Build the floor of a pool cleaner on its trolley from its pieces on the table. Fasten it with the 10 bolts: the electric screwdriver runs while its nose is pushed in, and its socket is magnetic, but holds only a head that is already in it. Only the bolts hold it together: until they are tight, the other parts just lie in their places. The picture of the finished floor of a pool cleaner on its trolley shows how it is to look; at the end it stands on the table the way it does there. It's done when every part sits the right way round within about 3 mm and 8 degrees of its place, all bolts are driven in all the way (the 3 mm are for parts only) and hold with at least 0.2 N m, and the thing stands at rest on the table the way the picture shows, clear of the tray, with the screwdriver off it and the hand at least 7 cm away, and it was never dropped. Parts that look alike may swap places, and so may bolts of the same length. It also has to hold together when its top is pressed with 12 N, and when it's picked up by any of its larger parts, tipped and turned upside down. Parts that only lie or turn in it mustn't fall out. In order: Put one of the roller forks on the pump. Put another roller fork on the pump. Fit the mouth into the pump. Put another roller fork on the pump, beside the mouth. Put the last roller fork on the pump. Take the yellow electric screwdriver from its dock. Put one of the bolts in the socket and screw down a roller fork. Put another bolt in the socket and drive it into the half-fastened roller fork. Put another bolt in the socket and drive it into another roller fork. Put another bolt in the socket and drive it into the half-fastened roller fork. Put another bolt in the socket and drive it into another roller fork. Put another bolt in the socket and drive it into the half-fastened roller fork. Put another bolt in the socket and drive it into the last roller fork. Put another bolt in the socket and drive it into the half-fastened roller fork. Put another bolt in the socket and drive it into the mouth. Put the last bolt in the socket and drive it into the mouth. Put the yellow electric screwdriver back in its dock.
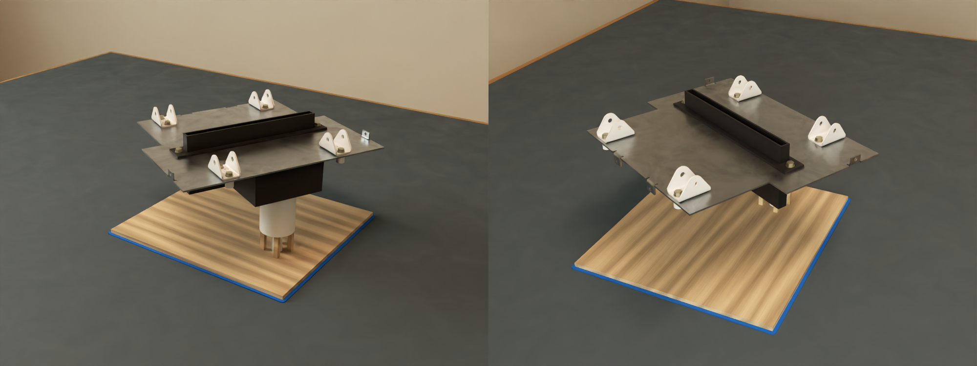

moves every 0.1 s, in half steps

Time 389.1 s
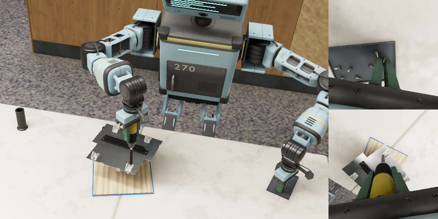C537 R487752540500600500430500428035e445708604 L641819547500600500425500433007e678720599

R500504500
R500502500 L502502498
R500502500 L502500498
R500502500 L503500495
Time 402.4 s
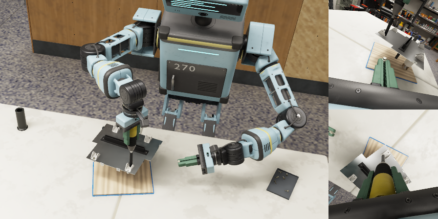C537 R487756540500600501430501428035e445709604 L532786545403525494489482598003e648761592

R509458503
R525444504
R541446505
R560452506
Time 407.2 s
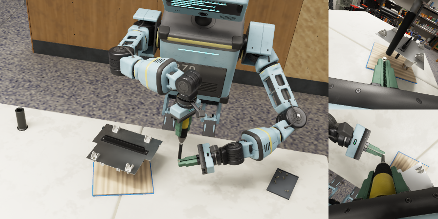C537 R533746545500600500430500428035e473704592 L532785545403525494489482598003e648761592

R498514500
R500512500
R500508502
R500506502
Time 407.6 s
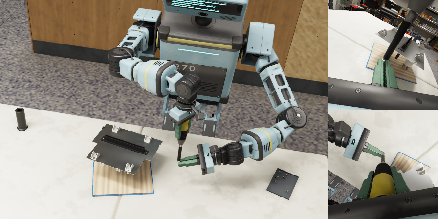C537 R532749545500600500430500428035e473705592 L532785545403525494489482598003e648761592

R500504500
R500504500
R500502498 L500498500
R499502496
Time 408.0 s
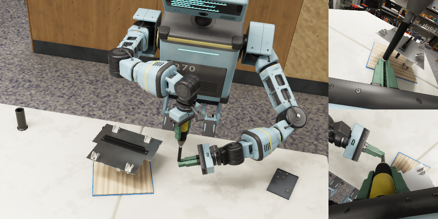C537 R532750545500600500430501428035e473706592 L532786545403525494489482598003e648761592

R499502496
R499502496500484500500 L500496500496502503500
R499502496498456500500 L500496500494502503500
R498502498498438500500 L500496500492500503500
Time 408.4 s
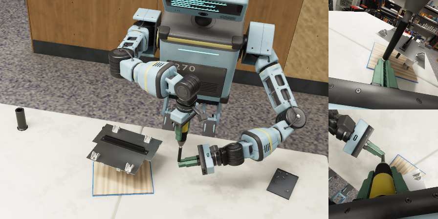C537 R532750544500600501447501415035e473706592 L532786545403524494490485598003e648762592

R498502498498434500500 L500496500491500504500
R500502498498434500500 L500496500491500504500
R500502498498434500500 L500496500492500503500
R500502500498436500500 L500498500492500503500
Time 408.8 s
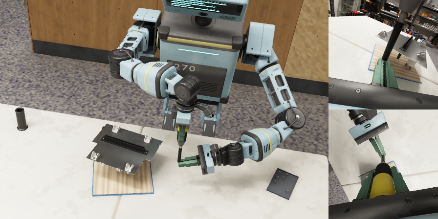C537 R532750544501600501494501400035e473706592 L532786544403522492490491599003e648764594

R500500500498436500500 L500498500492500501500
R500500500498436500500 L500498500492500501500
R500500500498440500500 L500498500492502503500
R500502500500456500500 L500500500492502503500
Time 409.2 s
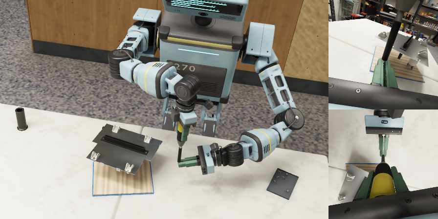C537 R532750544500600501538500408035e473707592 L532786544402520491490496599003e647765595

R500502500500478500500 L500498500492500501500
hold
L500496500498500502500
L500498500498500502500
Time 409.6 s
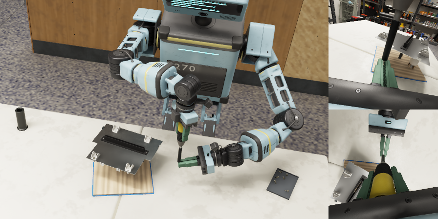C537 R532750544500600501544500410035e473707592 L532786544402520491490499600003e647766595

L500498500
hold
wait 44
L500498500500500500515
L500498500500500500507
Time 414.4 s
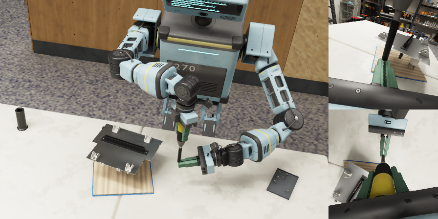C537 R532751544500600501543500410035e473707592 L532786544402520490490500600005e647766595

hold
L500498502500500502500
hold
R500498500
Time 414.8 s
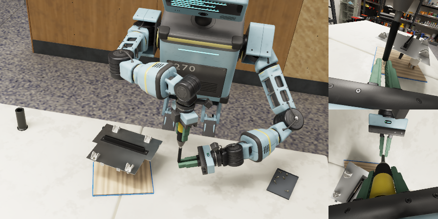C537 R532751544501600501544501410035e473707592 L532786544402520490490500599009e647766595

R500494500
R498486500
R492474499
R478464500 L502504500502500500500
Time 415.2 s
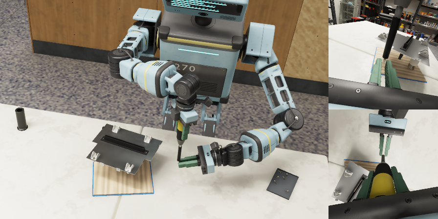C537 R532748544500600501544500410035e473706592 L532785544402519490490500600009e647766595

R463462496 L510506500508498497500
R445466489 L529510501521494490500e530468489
R430472482e462482513 L549514500534490486500
R417480480 L571520500549486479500
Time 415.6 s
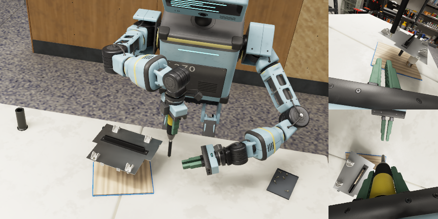C537 R520741542501600501543500410035e466702594 L538787544404527490485486598009e653761594

R411488481 L584524501559480475500
R410494483 L591524500560476473500
R414504483 L594528504560472473500e546416498
R418512482 L596524503560468471500
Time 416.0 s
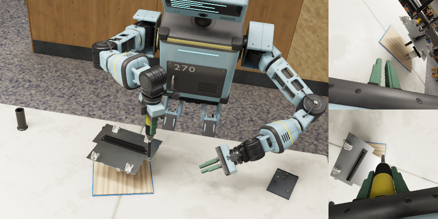C537 R501741538501600501543500410035e456702598 L557793545413549490463450578009e666743592

R426516483 L598524503560462471500
R436524485 L601530507560458471500
R449522489 L600526505556456470503
R469516495 L601526507553452468503
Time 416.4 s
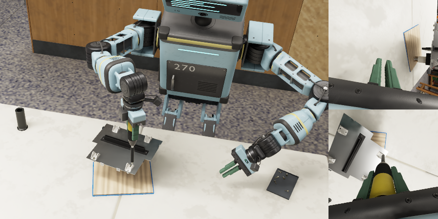C537 R487745535501600501544500410035e451705601 L579798545429570492432436536012e673729594

R484508499 L599526507549448469497
L596524503543448470500
L596522501538448471500
L599522499535442469500e512470510
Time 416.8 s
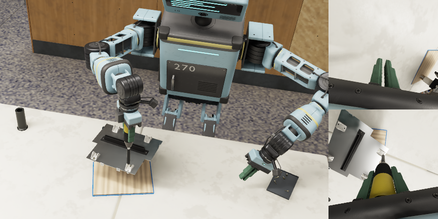C537 R485747534501600500544500410035e450705601 L598803546447584494416446491007e678722598

R500498500 L602524500533438468500
L604522500531436466500
L606522504526434465500
L604520504520434466500
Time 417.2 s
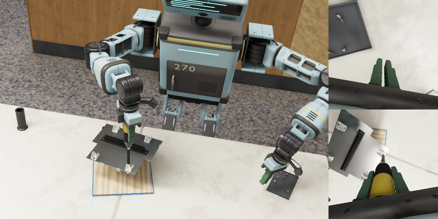C537 R484747534501600500544500410035e450706601 L623809547475597497425478437007e680717600

L598518503515436469500e510502512
L584514501511446472500
L565510501508458478500
L543506501503472485500
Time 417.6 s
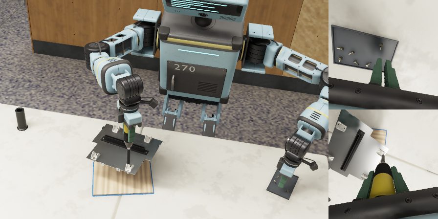C537 R485747534501600500544500410035e450706601 L642812547495600500455498411007e682717602

R500498500 L527506501500484490500
hold
hold
hold
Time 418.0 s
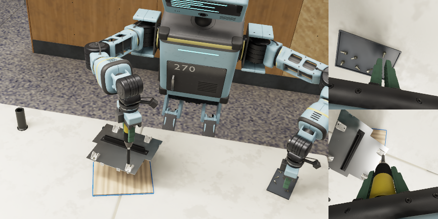C537 R484747534501600500543500410035e450706601 L645813547500600500461500408007e682718603

hold
hold
hold
hold
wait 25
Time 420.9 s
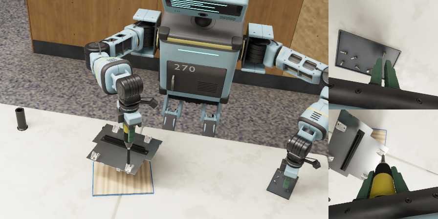C537 R485747534501600500544500410035e450706601 L645813547500600500461500408007e682718603

hold
hold
hold
hold
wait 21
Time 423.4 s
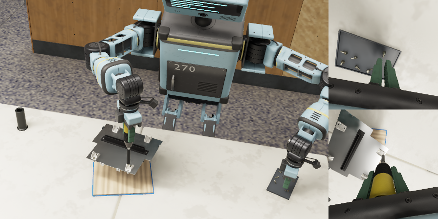C537 R485747534501600500544500410035e450706601 L645813547500600500461500408007e682718603

hold
hold
hold
hold
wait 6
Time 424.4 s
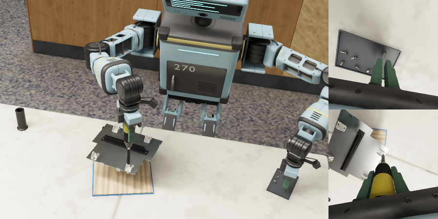C537 R485747534501600500544500410035e450706601 L645813547500600500461500408007e682718603

R500506500 L502508502
R500516498 L504520501
R498520500 L502526500
R500516500 L502524500
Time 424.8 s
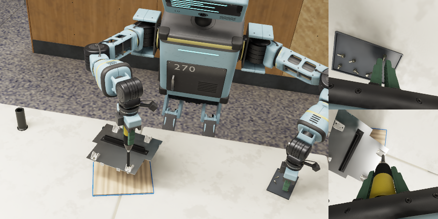C537 R484750534501600500543500410035e449707601 L646817547500600500461500408007e681719602

R500512502 L500520500
R500510502 L500514500500498500500
R500508500 L502508500
R500506500
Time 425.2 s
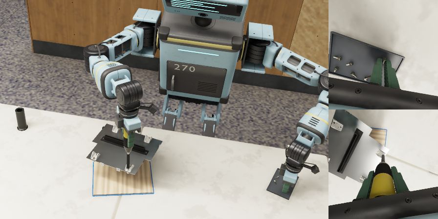C537 R484753534501600500543500410035e449709601 L646819547500600500462500408007e680720601

L502500500
R500502500 L504500499
hold
L502502500
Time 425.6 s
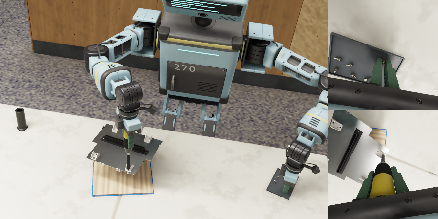C537 R484754534501600500543500410035e449709601 L646819547500600500462500408007e680720601

L502502500500500500493
hold
R502498500500500502500
hold
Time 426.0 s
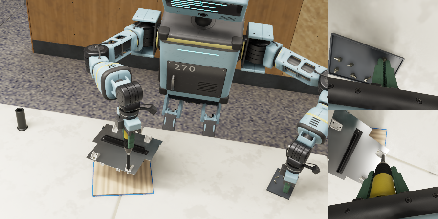C537 R484754534500600501544500410035e449709601 L646819547500600500462500407003e680720601

R500498500
hold
hold
hold
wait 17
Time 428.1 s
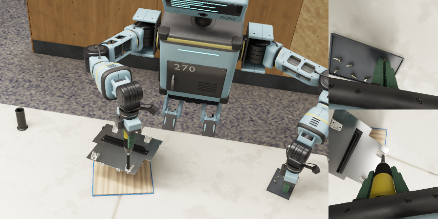C537 R484753534500600500543500410035e449709601 L646819547500600500462500407003e680720601

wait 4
L500500500
R500504500 L498496500500502500500
R500508500 L494490501500504502500
R500512500 L480480502499512506500
R500510500 L462474501498522513500
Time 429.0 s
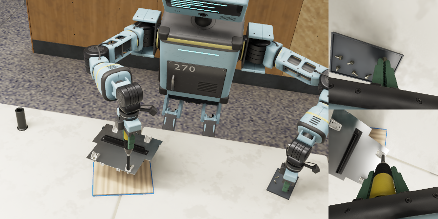C537 R485755534500600501543500410035e449710601 L644817547498600500458499409003e681720602

R500512500 L437474499495538519500
R500512500 L416474497492552526500
R500512498 L404476495489558530500e492498491
L398478496486560533500
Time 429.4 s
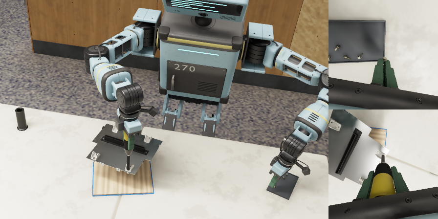C537 R485755534500600501543500410035e449710601 L628811547479598498431484430003e680719601

L398478496480562534500
R498512500 L400478497475562533500
L398474498471560534500
L396472498467558532500
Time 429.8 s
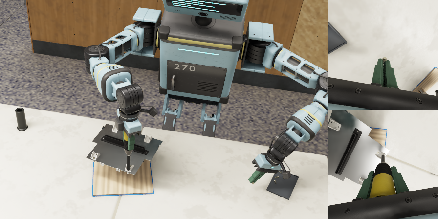C537 R485756534500600501544500410035e449710601 L605806546455589497415456473003e678723598

L396470496465554533500e483518483
R500512500 L396470496461552533500
L396472496457550532500
R498510500 L398474500455548530500
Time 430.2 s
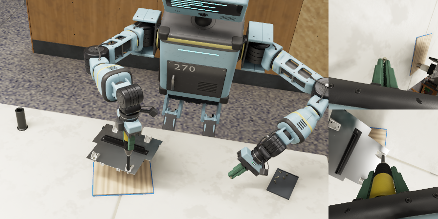C537 R485756534500600500543500410035e449710601 L583800546433574495427436522003e673728594

L398474500451544531500
L400474497449542531500
L402474497445538532500
R498512498 L402472497442534531500
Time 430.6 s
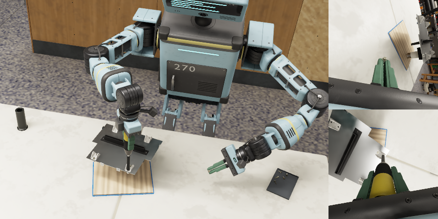C537 R485756534500600500544500410035e449710601 L561794546416555494456439566003e666740591

L402472495440530531500
L402474495440528531500
R500512500 L412476495446522528500
L426478497455514522500
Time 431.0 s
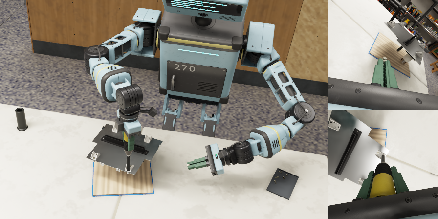C537 R485756534500600501543500410035e449711601 L540788545406532494483467593003e654757591

L451486499468508514500
L472492501481506509500
L488496500491502504500
hold
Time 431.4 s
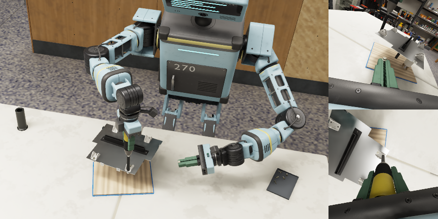C537 R485756534500600500544500410035e449711601 L532786545403524494489482598003e648763593

L500500498500500500500
hold
hold
hold
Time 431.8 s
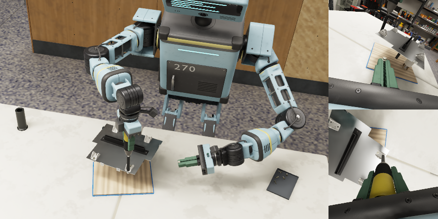C537 R485756534500600500544500410035e449711601 L532786545403524494489482598003e648763593

hold
L500500500
hold
hold
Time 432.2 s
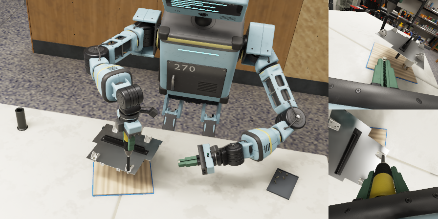C537 R485756534500600500544500410035e449711601 L532786545403524494489482598003e648763593

hold
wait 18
R498506500
R498502500
R500496500
